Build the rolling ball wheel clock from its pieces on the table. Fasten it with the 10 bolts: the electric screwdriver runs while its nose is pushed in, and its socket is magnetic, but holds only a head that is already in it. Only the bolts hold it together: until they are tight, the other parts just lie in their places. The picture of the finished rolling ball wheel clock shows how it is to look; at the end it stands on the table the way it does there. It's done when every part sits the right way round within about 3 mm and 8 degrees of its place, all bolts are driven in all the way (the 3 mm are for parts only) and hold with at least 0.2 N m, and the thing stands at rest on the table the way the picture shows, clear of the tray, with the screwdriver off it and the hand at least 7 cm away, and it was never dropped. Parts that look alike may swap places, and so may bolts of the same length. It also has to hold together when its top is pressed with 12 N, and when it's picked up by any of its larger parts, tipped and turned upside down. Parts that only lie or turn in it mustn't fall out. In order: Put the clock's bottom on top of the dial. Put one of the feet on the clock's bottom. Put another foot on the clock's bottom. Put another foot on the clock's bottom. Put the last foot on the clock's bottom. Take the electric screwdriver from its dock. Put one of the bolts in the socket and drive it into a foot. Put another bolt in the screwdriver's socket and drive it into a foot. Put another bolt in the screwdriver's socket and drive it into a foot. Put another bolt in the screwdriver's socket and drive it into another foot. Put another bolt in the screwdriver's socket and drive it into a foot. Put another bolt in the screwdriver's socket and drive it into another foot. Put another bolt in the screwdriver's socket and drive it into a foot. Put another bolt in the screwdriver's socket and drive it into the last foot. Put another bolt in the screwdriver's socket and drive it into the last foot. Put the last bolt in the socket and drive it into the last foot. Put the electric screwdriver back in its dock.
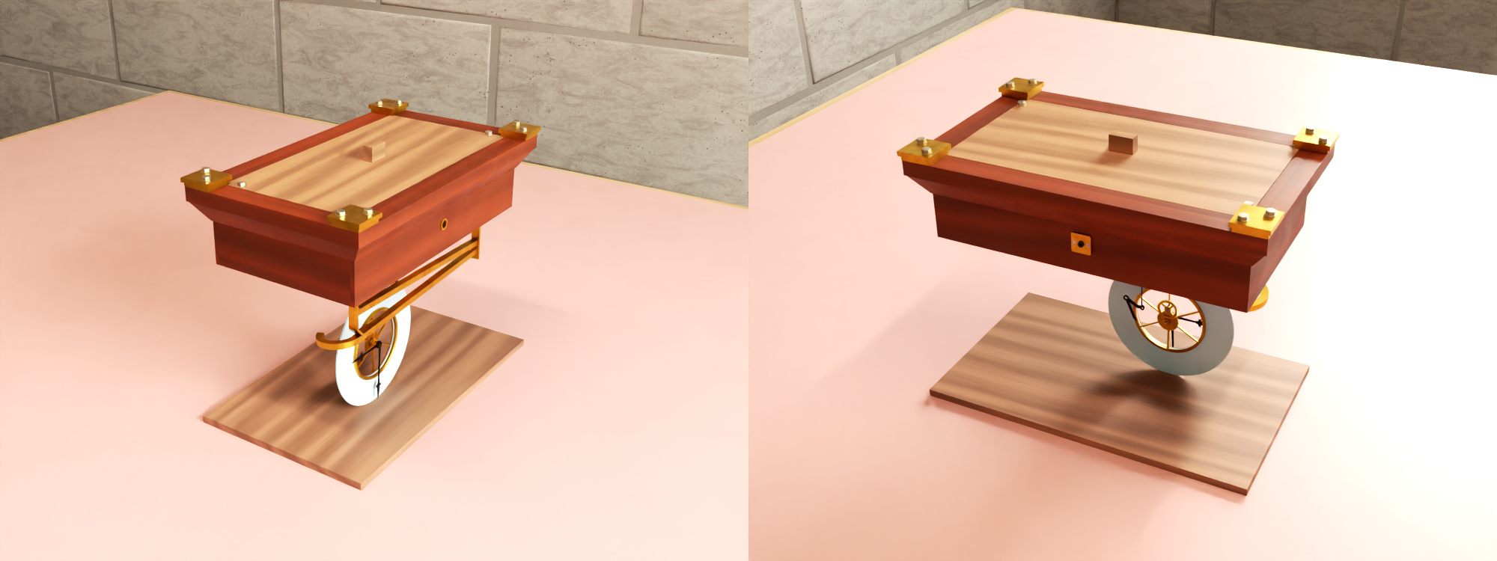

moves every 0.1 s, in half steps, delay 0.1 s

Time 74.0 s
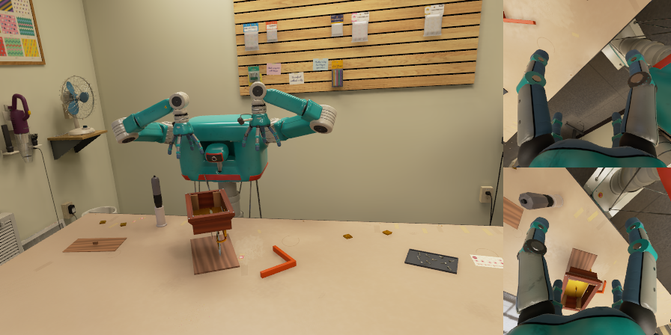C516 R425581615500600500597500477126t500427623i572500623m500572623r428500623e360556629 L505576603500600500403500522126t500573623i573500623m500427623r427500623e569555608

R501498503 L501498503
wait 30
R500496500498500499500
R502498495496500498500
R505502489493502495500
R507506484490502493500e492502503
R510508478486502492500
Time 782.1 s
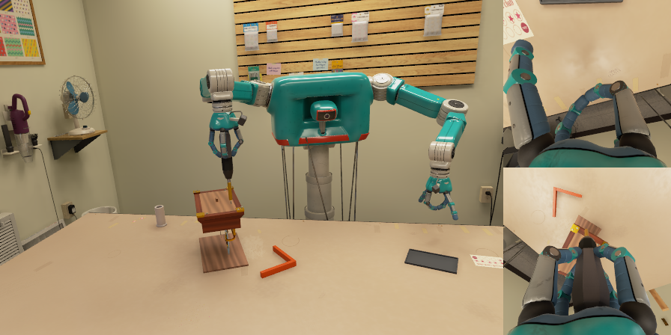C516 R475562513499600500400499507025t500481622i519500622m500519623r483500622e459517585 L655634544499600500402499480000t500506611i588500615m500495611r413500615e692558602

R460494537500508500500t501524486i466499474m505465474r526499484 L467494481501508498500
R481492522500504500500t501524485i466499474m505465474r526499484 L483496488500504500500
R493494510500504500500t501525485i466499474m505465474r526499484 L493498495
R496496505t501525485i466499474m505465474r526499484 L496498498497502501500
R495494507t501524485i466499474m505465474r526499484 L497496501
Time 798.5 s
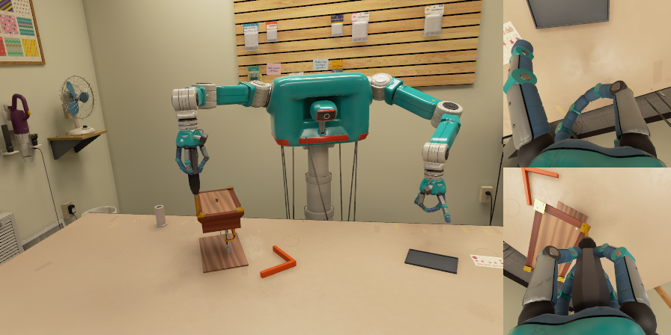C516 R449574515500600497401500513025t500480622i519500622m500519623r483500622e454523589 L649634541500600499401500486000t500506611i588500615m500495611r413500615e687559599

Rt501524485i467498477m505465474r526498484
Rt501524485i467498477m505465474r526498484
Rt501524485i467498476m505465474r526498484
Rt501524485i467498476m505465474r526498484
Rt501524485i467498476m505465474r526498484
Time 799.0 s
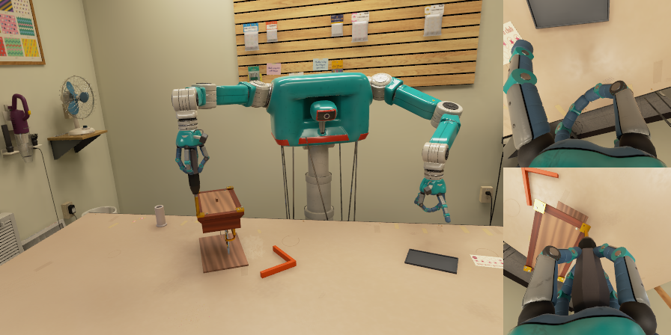C516 R449574515500600497401500513025t500480622i519500622m500519623r483500622e454523589 L649634541500600499401500486000t500506611i588500615m500495611r413500615e687559599

Rt501524485i467498476m505465474r526498484
Rt501524485i467498476m505465474r526498484
Rt501524485i467498476m505465474r526498484
Rt501524485i467498476m505465474r526498484
Rt501524485i467498476m505465474r526498484
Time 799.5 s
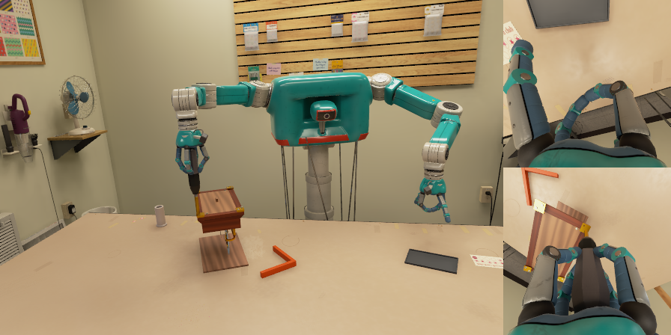C516 R449574515500600497401500513025t500480622i519500622m500519623r483500622e454523589 L649634541500600499401500486000t500506611i588500615m500495611r413500615e687559599

Rt501524485i467498476m505465474r526498484
Rt501524485i467498476m505465474r526498484
Rt501524485i467498476m505465474r526498484
Rt501524485i467498476m505465474r526498484
Rt501524485i467498476m505465474r526498484
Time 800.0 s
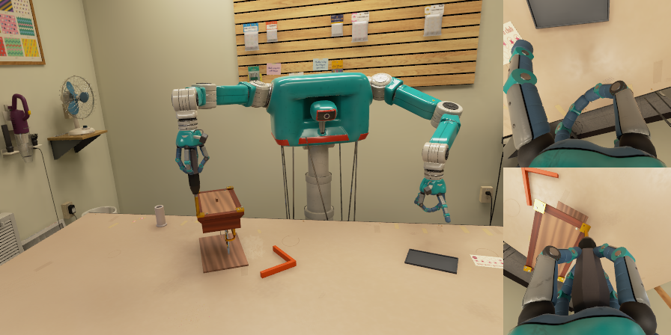C516 R449574515500600497401500513025t500480622i519500622m500519623r483500622e454523589 L649634541500600499401500486000t500506611i588500615m500495611r413500615e687559599

Rt501524485i467498476m505465474r526498484
Rt501524485i467498476m505465474r526498484
Rt501524485i467498476m505465474r526498484
Rt501524485i467498476m505465474r526498484
Rt501524485i467498476m505465474r526498484
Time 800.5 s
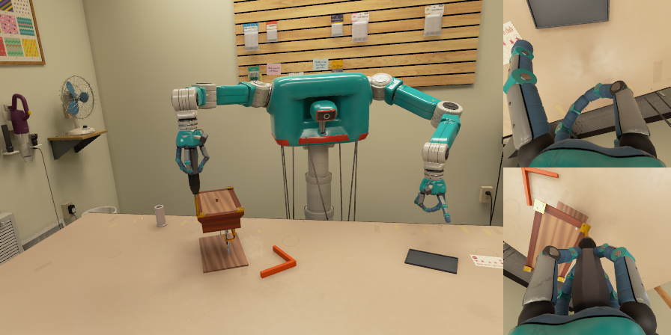C516 R449574515500600497401500513025t500480622i519500622m500519623r483500622e454523589 L649634541500600499401500486000t500506611i588500615m500495611r413500615e687559599

Rt501524485i467498476m505465474r526498484
Rt501524485i467498476m505465474r526498484
Rt501524485i467498476m505465474r526498484
Rt501524485i467498476m505465475r526498484
Rt501524485i467498476m505465475r526498484
Rt501524485i467498476m505465475r526498484
Rt501524485i467498476m505465474r526498484
Rt501524485i467498476m505465475r526498484
Rt501524485i467498476m505465475r526498484
Rt501524485i467498476m505465475r526498484
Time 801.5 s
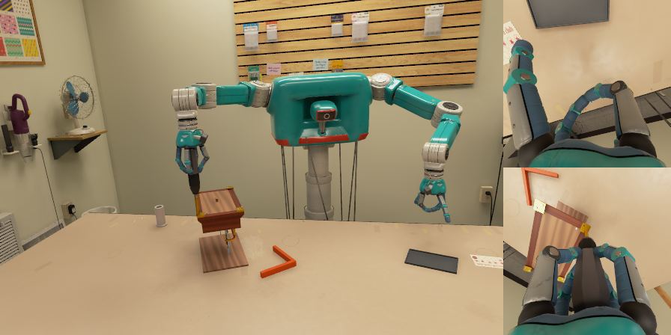C516 R449574515500600497401500513025t500480622i519500622m500519623r483500622e454523589 L649634541500600499401500486000t500506611i588500615m500495611r413500615e687559599

Rt501524485i467498476m505465475r526498484
Rt501524485i467498476m505465475r526498484
Rt501524485i467498476m505465475r526498484
Rt501524485i467498476m505465475r526498484
Rt501524485i467498476m505465475r526498484
R499502502t501524485i467498476m505465475r526498484 L500492500
R499496502t501524485i467498476m505465475r526498484 L500486500
R499486502t501524485i467498476m505465475r526498484 L496478500500494504500
R499476502t501524485i467498476m505465475r526498484 L490474502500488509500
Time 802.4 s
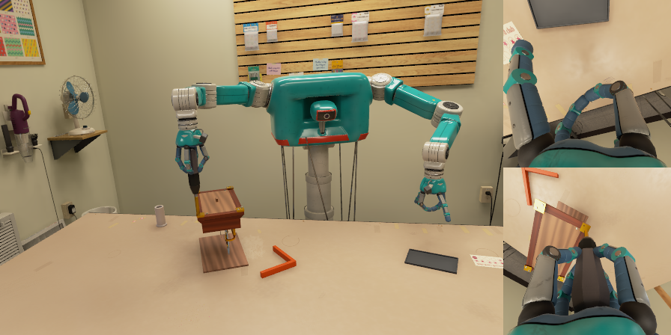C516 R449573515500600498401500513025t500480622i519500622m500519623r483500622e454522589 L649632541499600500401499485000t500506611i588500615m500495611r413500615e688558599

R504464502t501524486i466498475m505465475r526498484 L484472506503478517500
R511452505499502497500t501524485i466498474m505465474r526498484 L475472511506466527500
R526458511500504496500t501524485i466498474m505465474r526498484 L468476512507458534500
R544470515501506494500t501524485i466498474m505465474r526498484 L461482513510452537500
R564482519501508492500t501524485i466498474m505465474r526498484 L460488517513450539500
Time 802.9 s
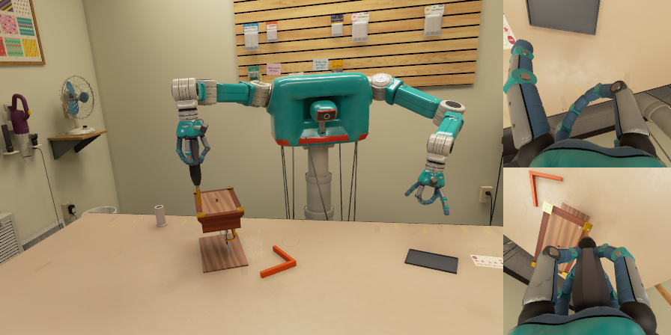C516 R453565516502600498401502515025t500481622i519500622m500519623r483500622e453519590 L642626542476597500413479456000t500506611i588500615m500495611r413500615e692560603

R582488523501512487500t501524485i466498474m505465474r526497484 L460490517517450540500
R591492527500514485500t501524485i466498474m505465474r526497484 L459490519521452542500
R594496529503514484500t501524485i466498474m505465474r526497484 L454490519525454542500
R594496529503514484500t501524485i466498474m505465474r526497484 L453490517530456542500
R596496529503514484500t501524485i466498474m505465474r526497484 L454488515532460541500
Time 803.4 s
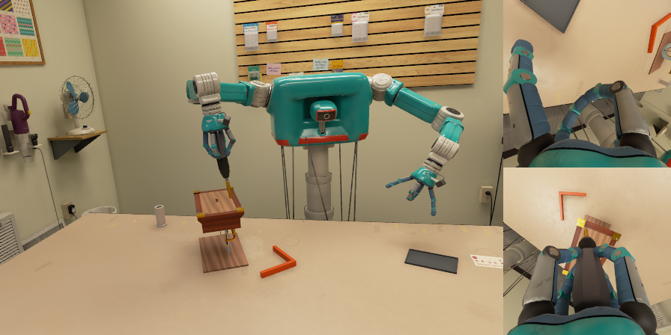C516 R477564523514599499405514526025t500481622i519500622m500519623r483500622e450519593 L629623546441581499454465418000t500506611i588500615m500495611r413500615e694568611

R596496529503514484500t501524485i466498474m505465474r526497484 L456488516534462541500
R595492527503514484500t501524485i466498474m505465474r526497484 L458488516537464540500
R595492527505514485500t501524485i466498474m505465474r526497484 L460490515538470538500
R594496529505514485500t501524485i466498474m505465474r526497484 L465490511533476534500
R594496529505512485500t501524485i466498474m505465474r526497484 L470488509525480527500
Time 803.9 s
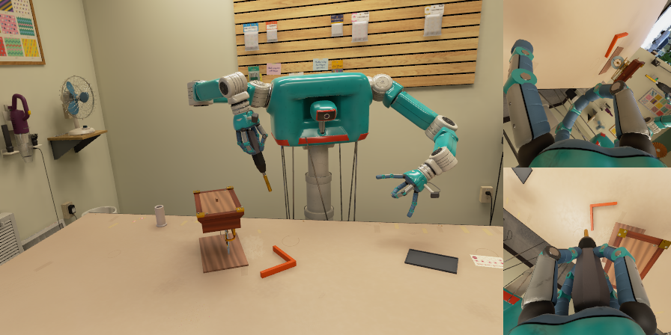C516 R504564530528596500412526540025t500481622i519500622m500519623r483500622e451521592 L616620550415553498495488401000t500506611i588500615m500495611r413500615e690578616

R594494529505512483500t501524485i466498474m505465474r526497484 L481490509518486519500
R596492529505514483500t501524485i466498474m505465474r526497484 L490494507510494511500
R594490529506514485500t501524485i466498474m505465474r526497484
R593488528506512485500t501524485i466498474m505465474r526497484
R596488531507512484500t501524486i466498475m505465475r526497484
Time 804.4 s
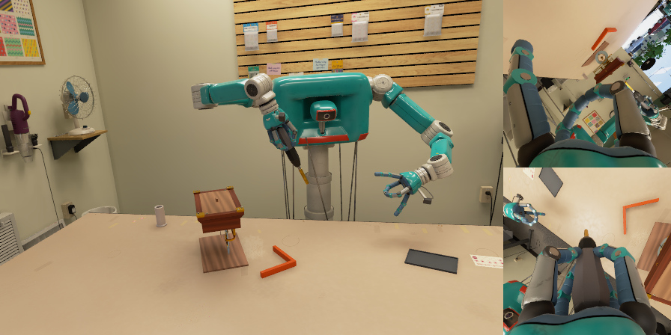C516 R531564538542591501422536552025t500481622i519500622m500519623r483500622e457524587 L612619551410543496504500400000t500506611i588500615m500495611r413500615e689581618

R595490533507512484500t501524485i466498474m505465474r526497484 L498496504
R596492531506512485500t501524485i466498474m505465474r526497484
R596496529506512485500t501524485i466498474m505465474r526497484
R593500526506512485500t501524486i466498475m505465475r526497484
R585504520506510487500t501524486i466498475m505465475r526497484
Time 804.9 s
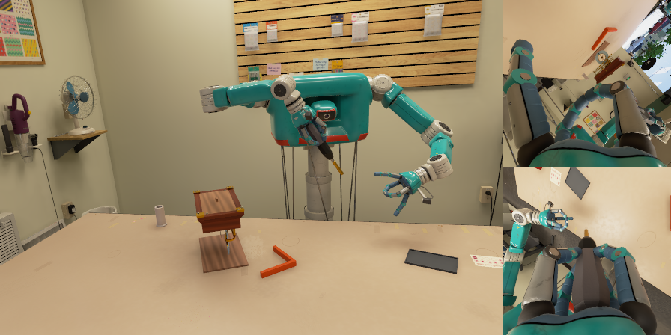C516 R558563546555584501435542563025t500481622i519500622m500519623r483500622e467527580 L612619551410543496504500400000t500506611i588500615m500495611r413500615e689581618

R578512517505506489500t501524485i466498474m505465474r526497484
R565526511503504493500t501525485i466498474m505465475r526497484
R554540506t501525485i466498475m505465475r526497484
R546542505501502498500t501524485i466498475m505465475r526497484
R541540505t501524485i466498474m505465474r526497484
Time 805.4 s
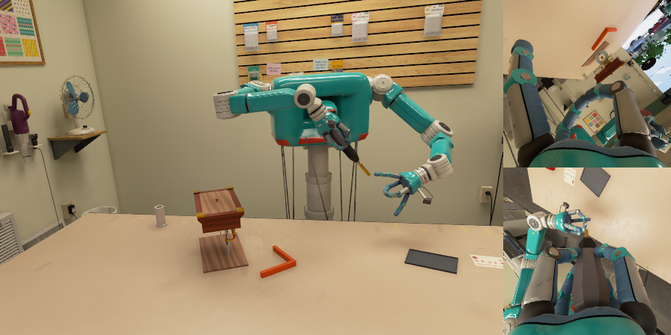C516 R577572549560580502441543568025t500481622i519500622m500519623r483500622e479534575 L612619551410543496504500400000t500506611i588500615m500495611r413500615e689581618

R531528505t501524485i466498474m505465474r526497484
R518520504t501525485i466498475m505465475r526497484
R508508501t501525485i466498475m505465475r526497484
Rt501524485i466498475m505465475r526497484
Rt501524485i466498474m506465474r526497484
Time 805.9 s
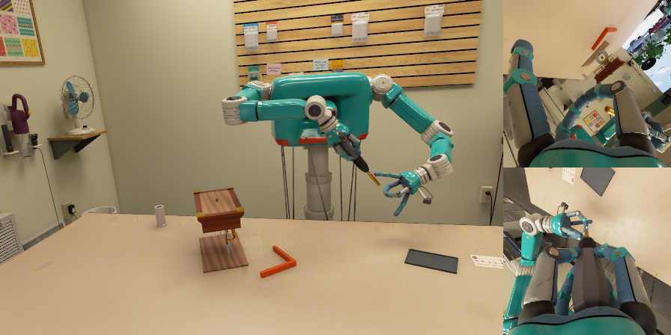C516 R583579550560580502441543568025t500481622i519500622m500519623r483500622e483537574 L612619551410543496504500400000t500506611i588500615m500495611r413500615e689581618

Rt501524485i466498474m506465475r525497484
Rt501525485i466498474m506465475r525497484
Rt501525485i466498475m506465475r525497484
Rt501524485i466498474m506465474r525497484
Rt501524485i466498474m506465474r525497484
Rt501524485i466498474m506465475r525497484
Rt501525485i466498475m506465475r525497485
Rt501525485i466498475m506465475r525497485
Rt501524485i466498474m506465475r525497484
Rt501524485i466498474m506465475r525497484
Rt501524485i466498474m506465475r525497484
R501496503t501525485i466498475m506465475r525497485
R505504502t501525485i466498475m506465475r525497485
R512512503t501524485i466498474m506465475r525497484
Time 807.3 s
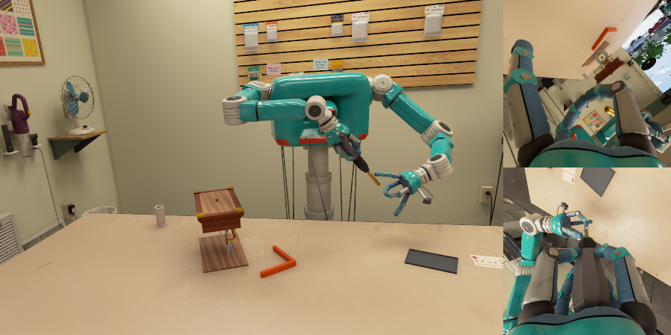C516 R583579550560580501441543568025t500481622i519500622m500519623r483500622e484537574 L612619551410543496504500400000t500506611i588500615m500495611r413500615e689581618

R516518503t501524485i466498474m506465475r525497484
R518520504t501524485i466498474m506465475r525497484
R515514505t501525485i466498475m506465475r525497485
R511508505t501525485i466498475m506465475r525497485
R507504503t501524485i466498474m506465475r525497484 L501494503
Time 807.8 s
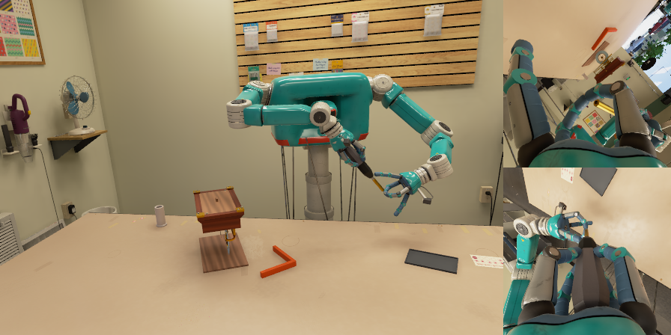C516 R588585550560580502441543568025t500481622i519500622m500519623r483500622e488540573 L612619551410543496504500400000t500506611i588500615m500495611r413500615e689581618

R503502503t501524485i466498474m506465475r525497484
Rt501524485i466498474m506465475r525497484
R500498504t501525485i466498474m506465475r525497484 L499496502
R501496503t501525485i466498475m506465475r525497485
R502496501t501524485i466498475m506465475r525497485
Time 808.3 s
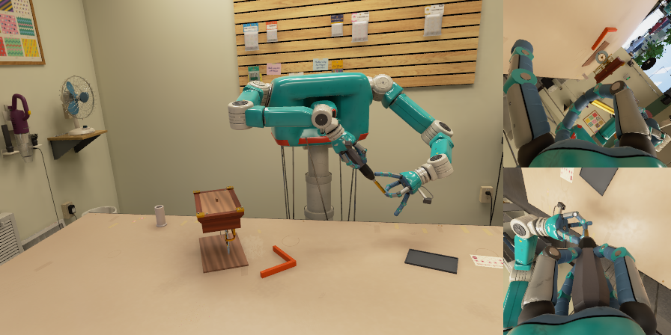C516 R588587550560580501441543568025t500481622i519500622m500519623r483500622e488541574 L612619551410543496504500400000t500506611i588500615m500495611r413500615e689581618

R499496502t501524486i466498475m506465475r525497485
R498498504t501524485i466498474m506465475r525497484
R499498502t501525485i466498474m506465475r525497484
R502496501t501525485i466498475m506465475r525497485
Rt501524485i466498475m506465475r525497485
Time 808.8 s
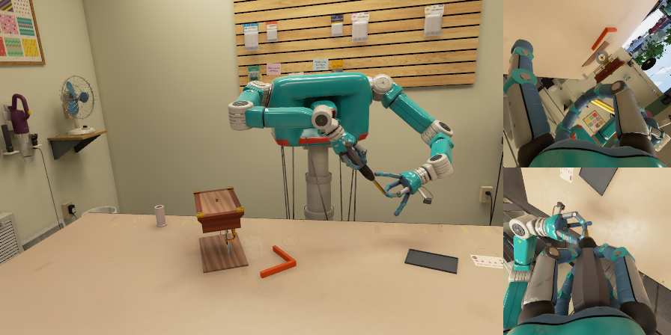C516 R588587550560580501441543568025t500481622i519500622m500519623r483500622e488541574 L612619551410543496504500400000t500506611i588500615m500495611r413500615e689581618

R503496503t501524486i466498475m506465475r525497485
R503498503t501524486i466498475m506465475r525497485
R505500502494494499500t501525485i466498475m506465475r525497485
R504498502477470498500t501525485i466498475m506466475r525497485
R501496503463450499500t501524485i466498475m506466475r525497485
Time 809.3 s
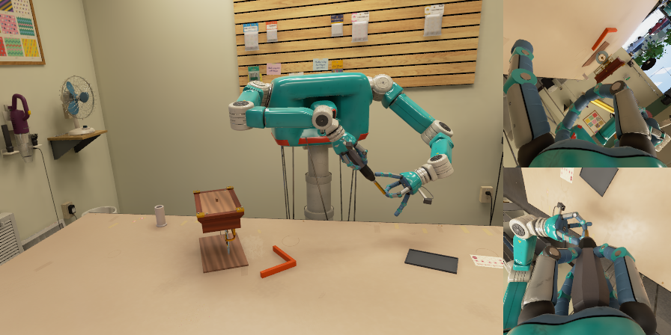C516 R589588550560580501438546564025t500481622i519500622m500519623r483500622e489542573 L613619551410543496504500400000t500506611i588500615m500495611r413500615e689581618

R501498503468458499500t501524485i466498475m506466475r525497485
R503500503477472498500t501525485i466498474m506466475r525497484
R500498504469460497500t501525485i466498474m506466475r525497485
R498496504460448497500t501524486i466498475m506466476r525497485
R501498503470460498500t501524485i466498475m506466475r525497485
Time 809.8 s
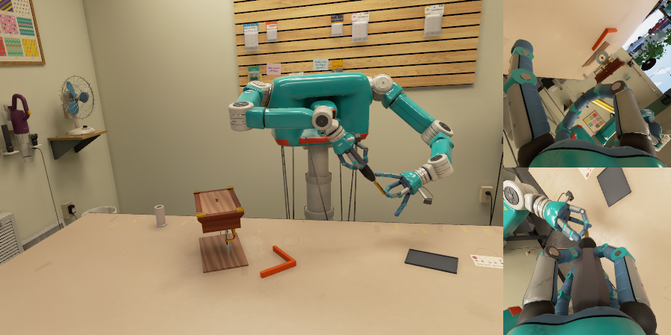C516 R589588550561579501422560517025t500481622i519500622m500519623r483500622e488542574 L613619551410543496504500400000t500506611i588500615m500495611r413500615e689581618

R504498502478472499500t501524485i466498475m506466475r525497485
R501496503468460499500t501525485i466498474m506466475r525497485 Lm500502499
R498494504460448497500t501525485i466498474m506466476r525497485 L499496502
R500494504469460497500t501525485i466498474m506466475r525497485
R503496503481476498500t501524485i466498474m506466475r525497484
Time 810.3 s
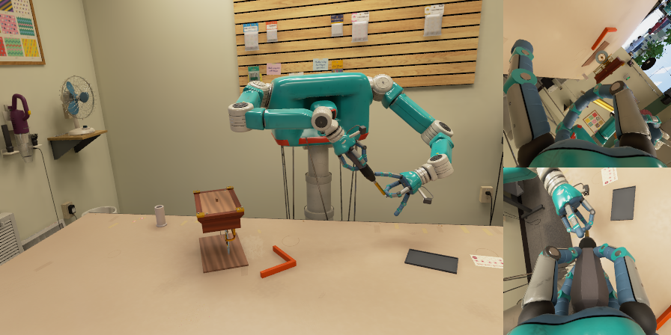C516 R589588550562578501426559468025t500481622i519500622m500519623r483500622e488543574 L612619551410543496504500400000t500505610i588500615m500496610r413500615e689581618

R504498502485482500500t501525485i466498474m506466476r525497485 Lt500499500
R501498503487482501500t501525485i466498474m506466476r525497485
R497494503492490499500t501525485i465498474m506466476r525497485
R495490502t501525485i466498474m506466476r525497485
R494486499t501525485i465498474m506466476r525497485
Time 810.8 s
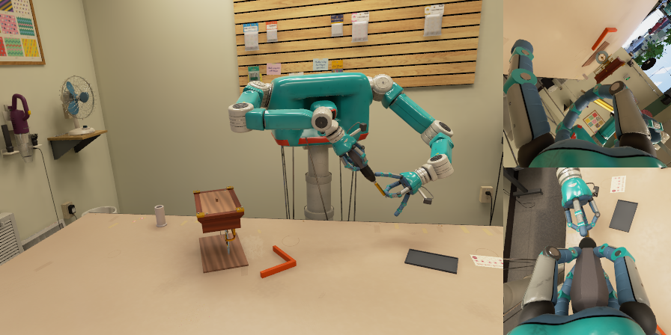C516 R589588550562578501432555452025t500481622i519500622m500519623r483500622e487543574 L612619551410543496504500400000t500505611i588500615m500496610r413500615e689581618

R494482499t501525485i466497474m506466476r525497485 L499498502500498500500m500502499
R491482500t501525485i466497474m506466476r525497485 Lt500499499
R488482503t501525485i466497474m506466476r525497485 L501496503500500500500
R488480503t501525485i465497474m506466476r525497485
R490482502t501525485i466497474m506466476r525497485
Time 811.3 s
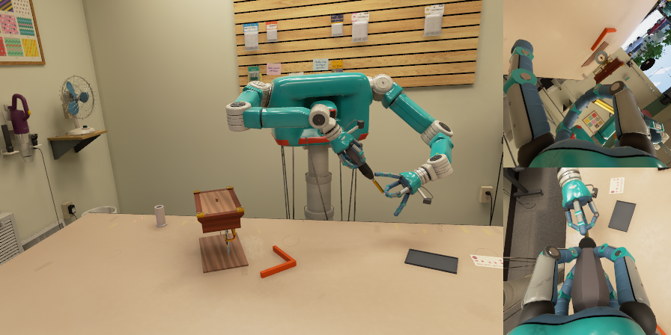C516 R586585550562578501432555452025t500481622i519500622m500519623r483500622e485542574 L612619551410543496505500400000t500505611i588500615m500496610r413500615e689581618

R495488502t501525485i466497474m506466476r525497485
R499492502t501525485i466497474m506466476r525497485
Rt501525485i466497474m506466476r525497485
Rt501525485i466497474m506466476r525497485
Rt501525485i466497474m506466476r525497485
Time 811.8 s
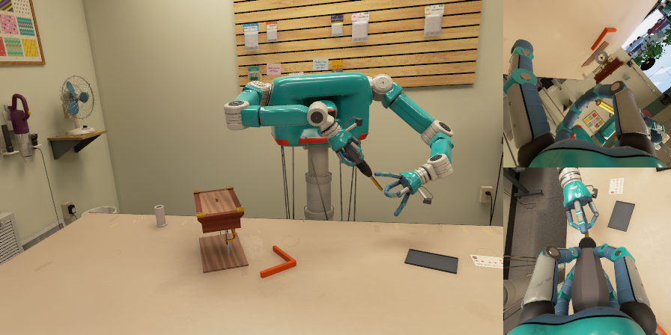C516 R586584550562578501432555452025t500481622i519500622m500519623r483500622e485541574 L612619551410543496505500400000t500505610i588500615m500496610r413500615e689581618

Rt501525485i466497474m506466476r525497485
Rt501525485i466497474m506466476r525497485
Rt501525485i466497474m506466476r525497485
Rt501525485i466497474m506466476r525497485
Rt501525485i466497474m506466476r525497485
Rt501525485i466497474m506466476r525497485
Rt501525485i466497474m506466476r525497485
Rt501525485i466497474m506466476r525497485
Rt501525485i466497474m506466476r525497485
R493486501t501525485i466497474m506466476r525497485 L505498502
R486476502t501525485i466497474m506466476r525497485 L514498504
R475462502t501525485i466497474m506466476r525497485 L527498503499500497500
